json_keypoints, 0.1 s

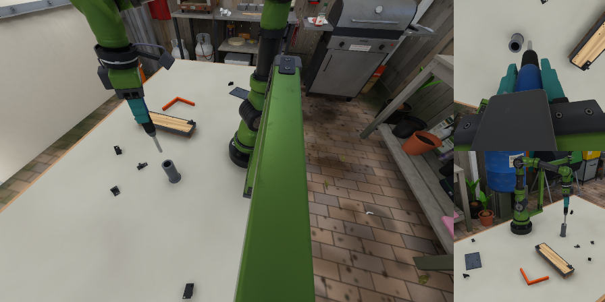R 290 161 289, 11 4 -99, 59 -81 3, 34. Camera -3 427 540, 14 -60 -78, -97 -23 0
{"arm": {"points": [275.9, 156.0, 408.6, 273.7, 182.8, 288.5, 305.5, 139.0, 290.4]}}

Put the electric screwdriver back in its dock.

{"arm": {"points": [262.0, 181.0, 406.9, 257.9, 203.8, 287.1, 283.9, 168.1, 287.6]}}
